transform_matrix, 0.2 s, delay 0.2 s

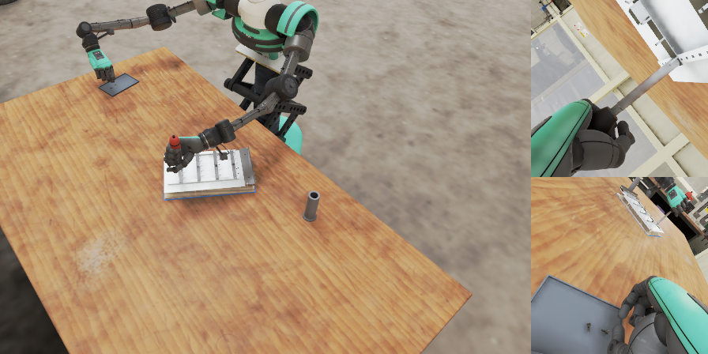R 621 -370 39, 5 8 -100, 17 98 9, 2, tips 18 35 106, 18 59 108, 6 44 74, -10 40 66, -21 39 59. L 872 298 158, 96 25 -13, -23 96 16, 0, tips 35 -64 103, 20 -38 67, 5 -36 67, -9 -32 62, -22 -31 61. Base. Camera 1405 1048 1115, -55 -39 -74, -63 77 6
right matrix: -0.984 0.171 0.047 0.621 0.175 0.981 0.082 -0.370 -0.032 0.089 -0.996 0.039; gripper: 0.002; thumb: 0.018 0.035 0.106; index: 0.018 0.059 0.108; middle: 0.006 0.044 0.074; ring: -0.010 0.040 0.066; little: -0.021 0.039 0.059
left matrix: -0.164 -0.233 0.959 0.872 0.123 0.959 0.254 0.298 -0.979 0.159 -0.129 0.158; gripper: 0.000; thumb: 0.035 -0.064 0.103; index: 0.020 -0.038 0.067; middle: 0.005 -0.036 0.067; ring: -0.009 -0.032 0.062; little: -0.022 -0.031 0.061
base: 0.000 0.000 0.000

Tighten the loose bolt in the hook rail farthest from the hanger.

right matrix: -0.984 0.171 0.046 0.622 0.174 0.981 0.081 -0.369 -0.031 0.088 -0.996 0.039; gripper: 0.001; middle: 0.006 0.043 0.074
left matrix: -0.156 -0.235 0.959 0.872 0.127 0.958 0.256 0.298 -0.980 0.162 -0.119 0.172; thumb: 0.035 -0.065 0.102; index: 0.020 -0.046 0.056; middle: 0.005 -0.046 0.059; ring: -0.010 -0.042 0.055; little: -0.022 -0.040 0.049
base: 0.000 0.000 0.001
